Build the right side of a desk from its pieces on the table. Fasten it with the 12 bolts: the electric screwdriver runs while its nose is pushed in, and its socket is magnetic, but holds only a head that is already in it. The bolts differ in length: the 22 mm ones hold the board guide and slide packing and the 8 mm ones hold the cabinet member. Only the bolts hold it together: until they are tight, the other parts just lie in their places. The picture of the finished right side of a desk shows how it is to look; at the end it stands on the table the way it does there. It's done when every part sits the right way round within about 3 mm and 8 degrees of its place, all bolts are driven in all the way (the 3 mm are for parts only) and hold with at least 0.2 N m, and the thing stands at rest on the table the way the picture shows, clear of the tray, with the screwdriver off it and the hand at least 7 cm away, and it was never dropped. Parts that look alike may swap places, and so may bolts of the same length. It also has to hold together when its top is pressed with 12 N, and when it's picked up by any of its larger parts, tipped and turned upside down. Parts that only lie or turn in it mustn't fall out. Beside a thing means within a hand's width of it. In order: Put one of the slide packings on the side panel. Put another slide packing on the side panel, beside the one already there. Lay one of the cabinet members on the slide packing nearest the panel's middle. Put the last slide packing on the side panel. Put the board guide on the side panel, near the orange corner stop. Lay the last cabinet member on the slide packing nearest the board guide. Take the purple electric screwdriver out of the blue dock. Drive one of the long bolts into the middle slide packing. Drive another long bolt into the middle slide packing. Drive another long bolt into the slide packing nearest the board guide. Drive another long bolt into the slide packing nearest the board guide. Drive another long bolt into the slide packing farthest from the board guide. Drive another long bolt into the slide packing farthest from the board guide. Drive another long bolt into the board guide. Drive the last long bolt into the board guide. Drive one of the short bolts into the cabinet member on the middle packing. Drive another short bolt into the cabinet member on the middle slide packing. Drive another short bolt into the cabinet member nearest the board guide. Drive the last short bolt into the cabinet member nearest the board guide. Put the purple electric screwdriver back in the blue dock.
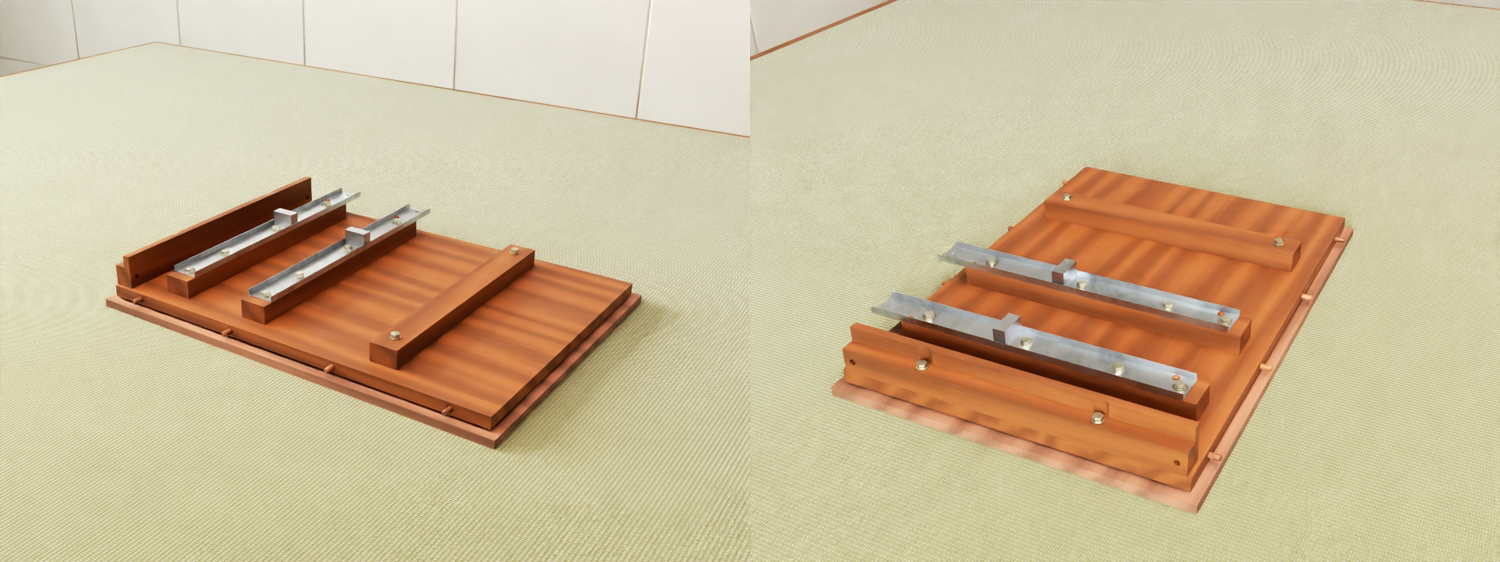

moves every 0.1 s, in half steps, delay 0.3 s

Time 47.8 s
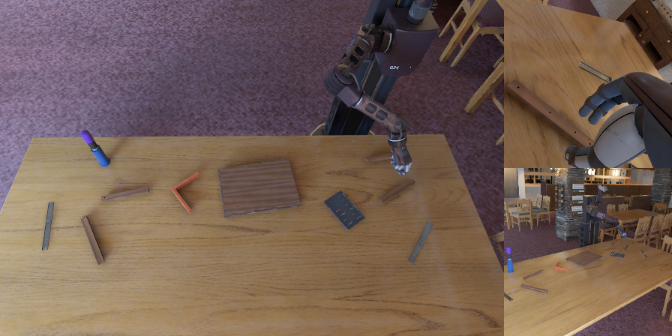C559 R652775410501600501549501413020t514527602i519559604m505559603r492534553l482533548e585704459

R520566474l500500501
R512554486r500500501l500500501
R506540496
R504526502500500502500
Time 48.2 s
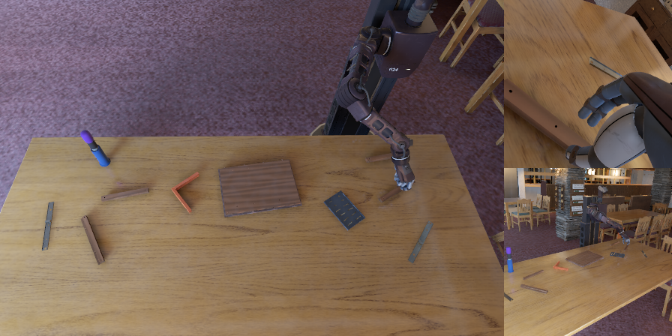C559 R657788402501600501549501413031t512518604i519562606m505562605r492533555l482533549e596714455

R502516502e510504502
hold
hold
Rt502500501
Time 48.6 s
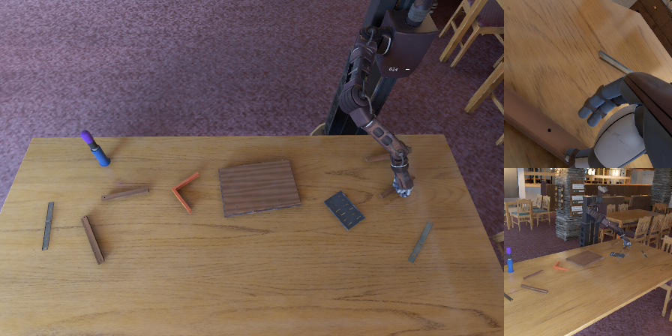C559 R658794401500600501550501413032t511517604i519562606m505562605r492533555l482533550e598717454

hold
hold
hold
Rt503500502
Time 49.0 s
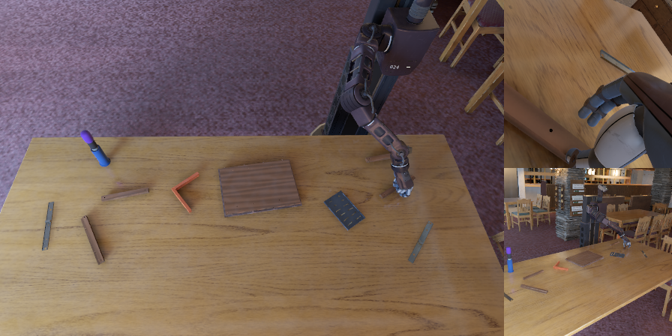C559 R659794401500600501549501413032t511517604i519562606m505562605r492533555l482533550e599717454

hold
Rt503500501
hold
Rt503500500
hold
R500514502t504500501
R498504504
R496492506t504499501m500501500
R494470510
R488444516498500498500t502496500i500502500m500502500
R482424526t499497499m500502500
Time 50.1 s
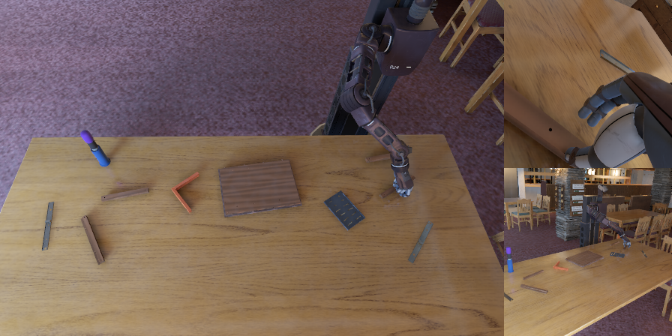C559 R658794401500600502549502413031t513519605i519562606m505562605r492533555l482533550e598716455

R475418534t497496499i500504500m500504500e450442519
R469418544
R465420551t498497500i500503500m500503500
R465432549
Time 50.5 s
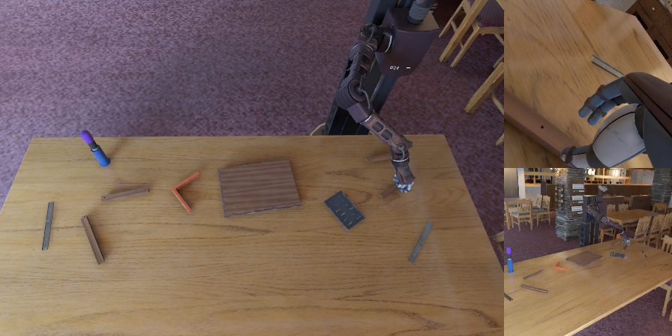C559 R655783404501600501550500413037t515515605i520564606m505564605r492533555l482533550e590709457

R471440540500498500500
R480460528
R490478516
R498490508
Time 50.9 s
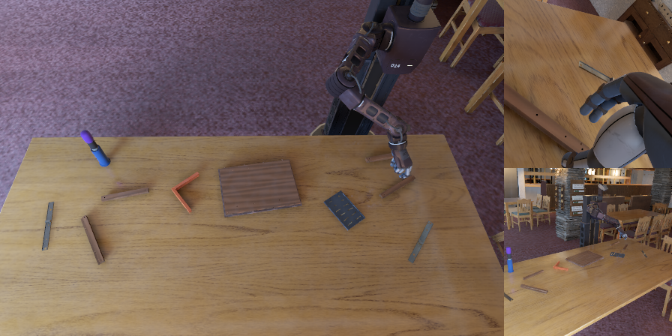C559 R647767414501600500550500413043t513511605i520567606m505567605r492533555l482533550e579700463

hold
hold
hold
hold
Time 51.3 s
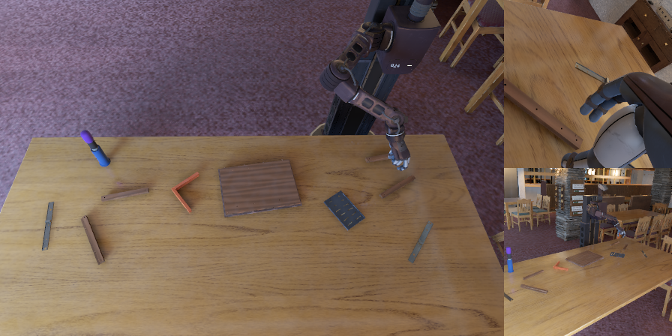C559 R646764416501600500550500414044t513511605i520567606m505567605r492533555l482533550e577698465

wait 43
R502500500
R506506498
R510516494t500502500i500499500m500499500
R522534488t500507499i500497499m500497499r500500499l500500499
R532550480t501512498i500494499m500494499r500500498l500500498
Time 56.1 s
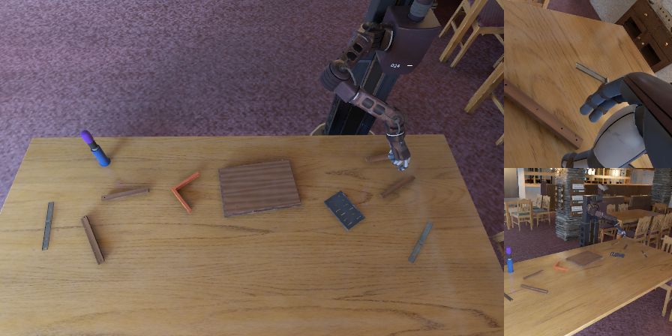C559 R647765415501600500550500414044t513511605i520567606m505567605r492533555l482533550e577698465

R542566473t501518496i500491499m500491498r500500497
R546576467i500492499m500492498l501500498
R542580469500500500500t499493502i500501501m500501501r500500502l500500502
R538578473t499488503l500500502e556550479
